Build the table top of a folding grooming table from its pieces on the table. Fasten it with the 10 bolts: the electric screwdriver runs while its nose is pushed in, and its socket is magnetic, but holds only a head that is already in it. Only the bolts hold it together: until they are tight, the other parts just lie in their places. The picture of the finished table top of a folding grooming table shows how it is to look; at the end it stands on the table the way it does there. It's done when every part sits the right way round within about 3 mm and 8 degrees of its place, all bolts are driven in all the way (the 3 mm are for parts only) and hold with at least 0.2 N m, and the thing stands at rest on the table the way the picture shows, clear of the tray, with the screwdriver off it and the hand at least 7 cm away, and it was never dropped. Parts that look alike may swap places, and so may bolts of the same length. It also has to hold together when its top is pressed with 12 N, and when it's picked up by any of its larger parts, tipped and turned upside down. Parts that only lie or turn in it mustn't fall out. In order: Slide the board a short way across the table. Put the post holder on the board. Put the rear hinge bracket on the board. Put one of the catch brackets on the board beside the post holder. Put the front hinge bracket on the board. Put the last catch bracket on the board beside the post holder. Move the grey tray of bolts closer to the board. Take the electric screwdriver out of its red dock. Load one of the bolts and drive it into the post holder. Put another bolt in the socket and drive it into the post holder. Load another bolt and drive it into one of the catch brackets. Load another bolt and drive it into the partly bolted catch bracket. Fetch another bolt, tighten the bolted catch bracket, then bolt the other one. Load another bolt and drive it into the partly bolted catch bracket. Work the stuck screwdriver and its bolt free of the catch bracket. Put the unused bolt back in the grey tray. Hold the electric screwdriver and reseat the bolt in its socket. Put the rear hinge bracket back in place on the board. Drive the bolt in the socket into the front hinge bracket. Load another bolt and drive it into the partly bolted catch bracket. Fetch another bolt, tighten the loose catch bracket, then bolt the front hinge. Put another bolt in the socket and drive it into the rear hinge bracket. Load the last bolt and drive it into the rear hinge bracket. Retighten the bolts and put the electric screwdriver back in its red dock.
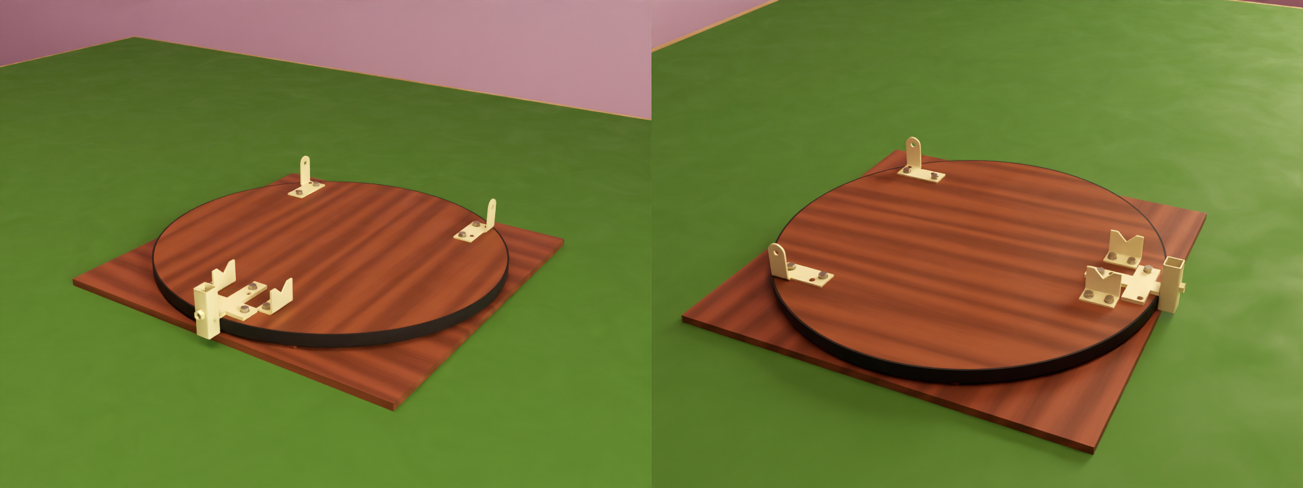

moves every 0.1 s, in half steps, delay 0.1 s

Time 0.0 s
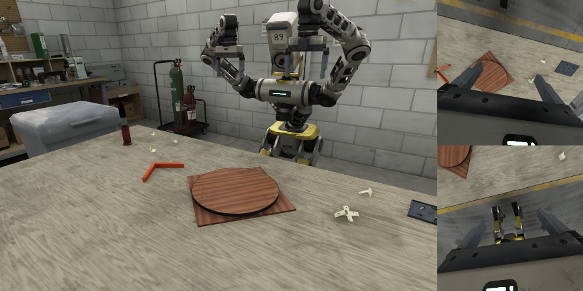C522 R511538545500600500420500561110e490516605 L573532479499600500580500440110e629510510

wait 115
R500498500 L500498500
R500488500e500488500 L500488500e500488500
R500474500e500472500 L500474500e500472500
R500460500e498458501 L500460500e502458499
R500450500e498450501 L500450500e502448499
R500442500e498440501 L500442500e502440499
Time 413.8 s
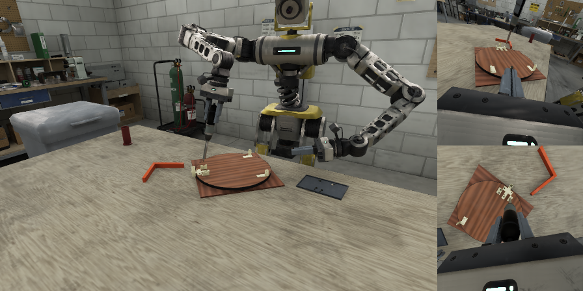C522 R491569482477597491415485550031e470494548 L563597469403515520520500598002e673555489

hold
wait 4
R501500502
R502506503
R505514506
R506522508
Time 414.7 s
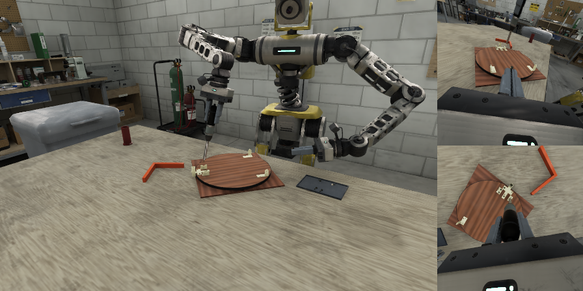C522 R491570483477597491415485550031e470495548 L563597469403515520520500598002e673555489

R506526508
R504524505
R504516502
R503510500
R502504499
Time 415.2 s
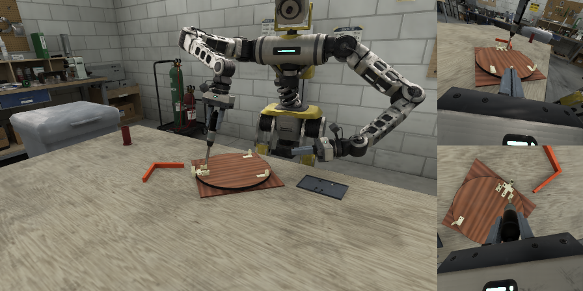C522 R492576484478597491415485550031e470498547 L563597469403515520520500598002e673555489

R499500498500500497500
R492498496504500492500
R481496491507500485500
R472496488506500481500
R466498488508500477500
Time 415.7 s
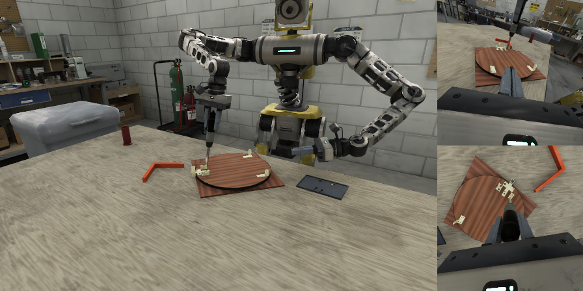C522 R490576483485599494414490550031e469499548 L563597469403515520520500598002e673555489

R466498488507500480500
R473500490507500485500
R482502493503500490500
R493502498
hold
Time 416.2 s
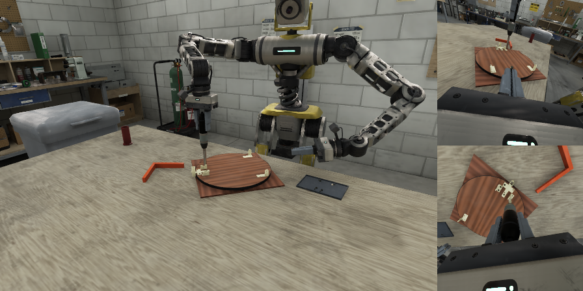C522 R483576480501600500413501549031e468503549 L563597469403515520520500598002e673555489

hold
hold
hold
hold
hold
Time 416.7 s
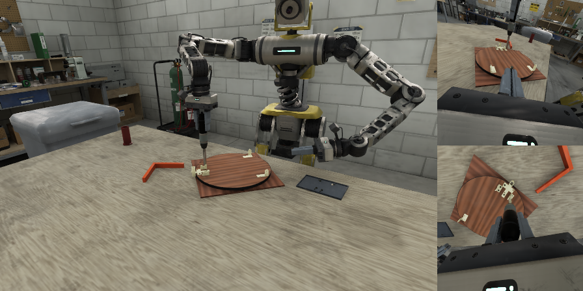C522 R483576480500600500413501549031e468503549 L563597469403515520520500598002e673555489

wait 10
R500500500
R500502500
R498504501
R500506503
R500506503
R501508502
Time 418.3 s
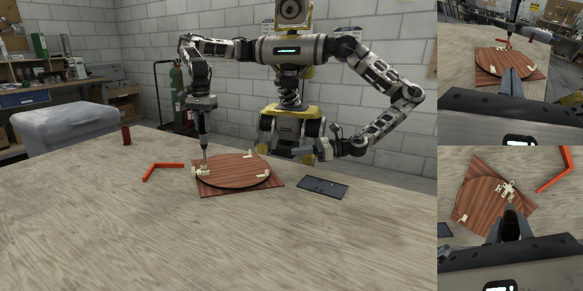C522 R483577481501600499413501549031e468504549 L563597469403515520520500598002e673555489

R500510500
hold
hold
R498508501
hold
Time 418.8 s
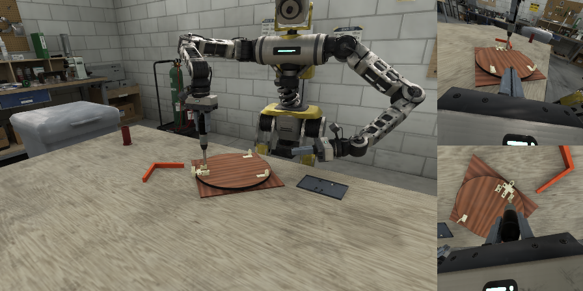C522 R483577481500600499413501549031e468504549 L563597469403515520520500598002e673555489

R499508498
R500506500
hold
R500506503
hold
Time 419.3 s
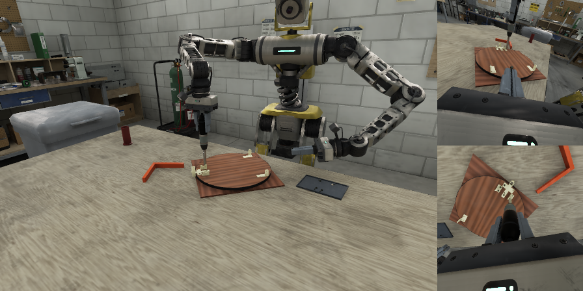C522 R483577480500600500413501549031e468504549 L563597469403515520520500598002e673555489

hold
R498508501
hold
R497508500
hold
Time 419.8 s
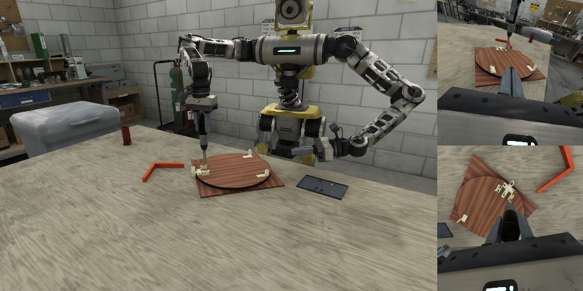C522 R483578481501600499413501549031e468504549 L563597469403515520520500598002e673555489

R500506500
hold
hold
hold
hold
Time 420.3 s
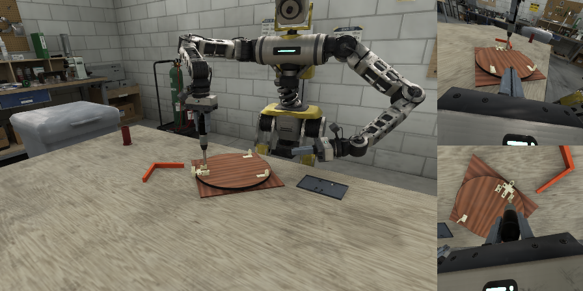C522 R483578481500600499413501549031e468504549 L563597469403515520520500598002e673555489

hold
hold
hold
hold
hold
R500504500
R500502500
R500500500
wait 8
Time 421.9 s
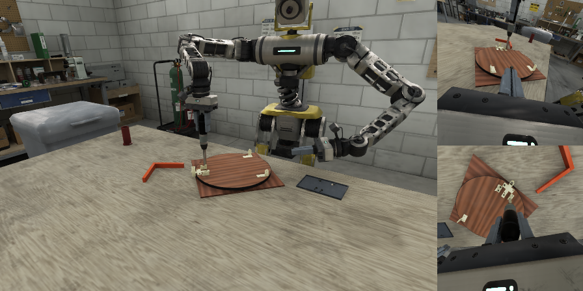C522 R483577481500600499413501549031e468504549 L563597469403515520520500598002e673555489

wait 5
R500500500
R498494501
R501484502
R507468500
R520456497
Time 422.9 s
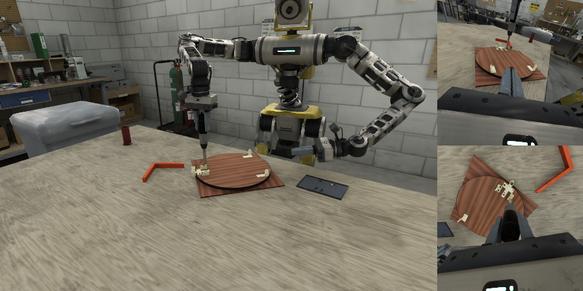C522 R483576481501600499413501550031e468504550 L563597469403515520520500598002e673555489

R539454496
R557460493e515472484
R575466490
R588470488
R592472487
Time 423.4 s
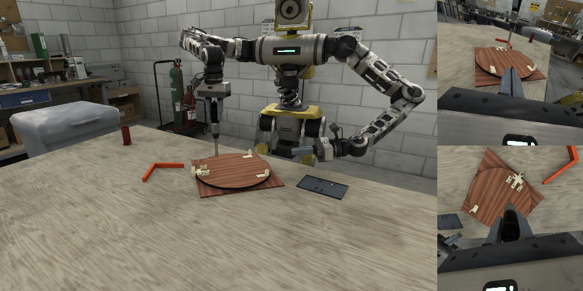C522 R497565479500600500413500550031e471497546 L563597469403515520520500598002e673555489

R591472488
R591472488
R589474487e545478463
R588474485
R587474486
